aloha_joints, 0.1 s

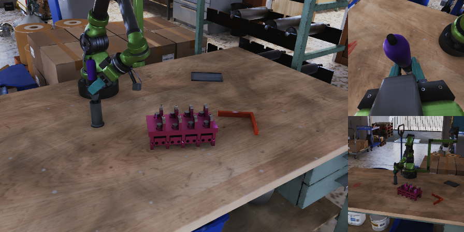R joints -14 22 -16 114 -56 98 116, 262 -109 147, -52 -51 -68, -70 72 0, 31. Camera 1270 -463 631, -72 49 -49, 55 84 2
[-0.249, 0.378, -0.285, 1.989, -0.984, 1.702, 2.026, 0.33]

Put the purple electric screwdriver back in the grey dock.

[-0.246, 0.393, -0.281, 1.996, -0.972, 1.676, 2.045, 0.00]
